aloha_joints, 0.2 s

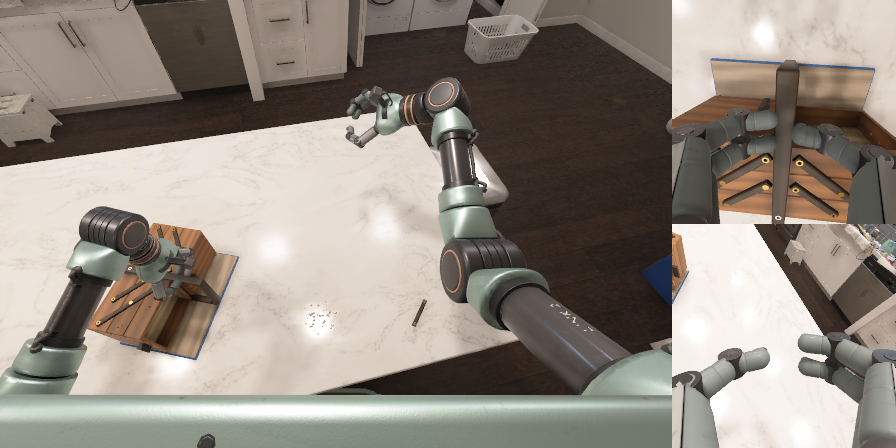R joints 44 -3 66 49 -76 3, 720 -29 337, 42 77 -49, 88 -20 43, 23, tips 0 -21 129, 12 19 131, -12 20 131. L joints -5 35 115 36 -102 4, 399 359 147, 7 -1 -100, -98 18 -7, 11, tips 0 15 129, 12 -13 131, -12 -13 131. Torso joints 796. Base. Head 0 56. Camera 125 1 785, 56 0 -83, 0 -100 0
[-0.091, 0.613, 2.011, 0.626, -1.773, 0.071, 0.09, 0.000, 0.015, 0.129, 0.012, -0.013, 0.131, -0.012, -0.013, 0.131, 0.765, -0.058, 1.150, 0.853, -1.323, 0.050, 0.18, 0.000, -0.021, 0.129, 0.012, 0.019, 0.131, -0.012, 0.020, 0.131, 0.796, 0.000, 0.000, 0.000, 0.001, 0.977]

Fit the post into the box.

[-0.093, 0.609, 2.003, 0.620, -1.766, 0.065, 0.00, 0.000, 0.009, 0.126, 0.012, -0.008, 0.128, -0.012, -0.009, 0.128, 0.765, -0.058, 1.149, 0.853, -1.323, 0.050, 0.18, 0.000, -0.021, 0.129, 0.012, 0.019, 0.131, -0.012, 0.020, 0.131, 0.796, 0.000, 0.000, 0.000, 0.001, 0.979]
